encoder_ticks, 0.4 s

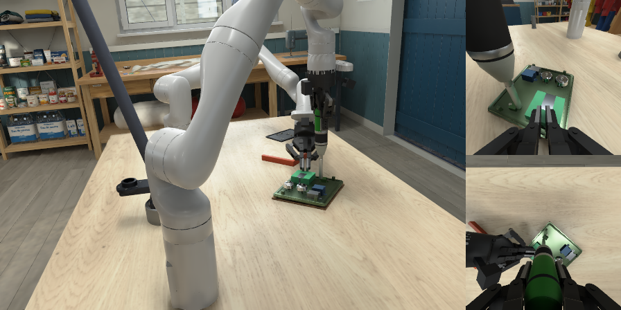R joints 37 40 -14 70 10 71 -51, 466 62 963, 1 1 -100, 0 -100 -1, 37. L joints -40 81 -65 101 17 45 95, 436 115 817, -28 -79 -54, -94 34 0, 6. Camera 71 -945 1265, 12 93 -34, 99 -16 -7
2465,2500,1888,2843,2157,2854,1473,37,1597,2973,1307,3195,2239,2561,3134,6

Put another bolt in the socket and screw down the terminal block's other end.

2464,2502,1888,2841,2157,2853,1473,28,1598,2973,1311,3197,2243,2556,3134,8
